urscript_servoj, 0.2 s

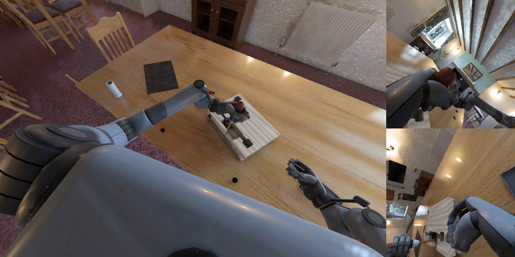R joints -49 52 10 124 130 -29 28, 361 -285 122, 36 93 1, 77 -29 -57, 0, tips 18 39 107, 24 50 109, 6 43 72, -13 41 64. L joints 22 29 -33 96 126 -63 6, 415 -71 212, -75 -66 4, -66 75 -4, 0, tips 38 -59 105, 24 -37 71, 6 -36 70, -12 -32 65. Torso joints 673. Base. Head 21 62. Camera 109 23 648, 44 17 -88, 36 -93 0
servoj([-0.8480, 0.9132, 0.1824, 2.1660, 2.2748, -0.5034, 0.4903]) # right
rq_move(255) # right
set_thumb([0.018, 0.039, 0.107]) # right
set_index([0.024, 0.050, 0.109]) # right
set_middle([0.006, 0.043, 0.072]) # right
set_ring([-0.013, 0.041, 0.064]) # right
servoj([0.3857, 0.5023, -0.5807, 1.6785, 2.2010, -1.0939, 0.1091]) # left
rq_move(255) # left
set_thumb([0.038, -0.059, 0.105]) # left
set_index([0.024, -0.037, 0.071]) # left
set_middle([0.006, -0.036, 0.070]) # left
set_ring([-0.012, -0.032, 0.065]) # left
set_torso([0.673])
set_base([0.000, 0.000, 0.0000])
set_head([0.3657, 1.0858])

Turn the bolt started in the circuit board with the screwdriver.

servoj([-0.8476, 0.9149, 0.1815, 2.1670, 2.2740, -0.5007, 0.4921]) # right
set_thumb([0.018, 0.040, 0.107]) # right
set_index([0.024, 0.050, 0.108]) # right
servoj([0.3021, 0.5307, -0.5811, 1.7988, 2.1308, -0.8885, 0.1554]) # left
set_thumb([0.036, -0.064, 0.102]) # left
set_index([0.024, -0.044, 0.057]) # left
set_middle([0.007, -0.046, 0.058]) # left
set_ring([-0.012, -0.043, 0.052]) # left
set_base([0.000, 0.000, -0.0001])
